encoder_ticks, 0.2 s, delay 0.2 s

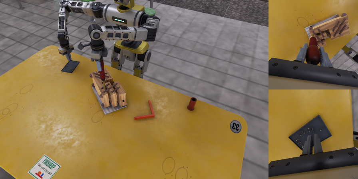R joints 68 87 -94 118 -104 68 133, 314 -387 64, 0 0 -100, -99 15 0, 6. L joints 109 21 -91 63 -76 102 -27, 537 133 350, 1 -1 -100, -94 -34 0, 34. Torso joints 408. Base. Camera 1148 668 1008, -60 -32 -73, -47 88 0
2817,3037,981,3391,862,2816,3561,6,3284,2292,1010,2770,1179,3208,1744,34,408,0,0,2048

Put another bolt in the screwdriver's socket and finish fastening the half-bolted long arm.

2800,3022,970,3376,847,2792,3578,8,3281,2291,1011,2774,1177,3201,1748,0,408,0,0,2048
